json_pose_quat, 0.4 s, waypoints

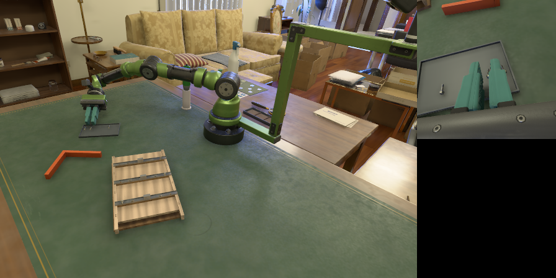R 396 -380 792, 55 70 -46, 79 -62 0, 13. Camera 721 629 1331, -60 -60 -53, -73 69 5
{"arm": {"position": [0.396, -0.380, 0.792], "rotation": [0.227, -0.769, -0.373, -0.468], "gripper": 0.013}}

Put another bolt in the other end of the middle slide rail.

{"arm": {"position": [0.400, -0.377, 0.782], "rotation": [0.230, -0.763, -0.371, -0.477]}}
